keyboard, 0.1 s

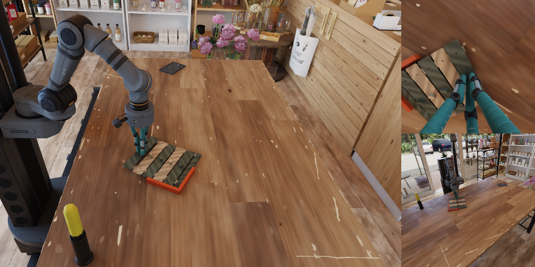R -179 769 901, -1 100 0, -99 -1 15, 10. Base. Camera 802, 4 60 80, 100 -6 0

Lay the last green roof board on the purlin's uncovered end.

> f2 s1 x3
